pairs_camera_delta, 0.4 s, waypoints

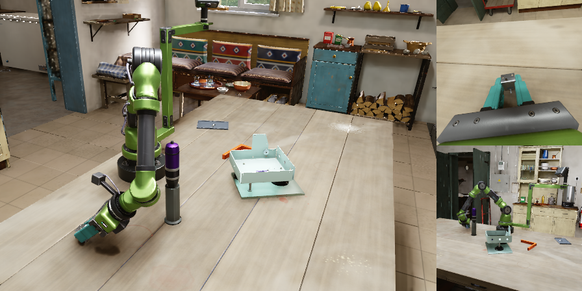R -336 217 890, -77 51 37, 16 -40 90, 26. Camera 1361, 4 -91 -41

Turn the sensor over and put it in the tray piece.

position x=+1 y=-12 z=-5 rotation rx=-0.5 ry=-0.1 rz=+0.1 grip=-5
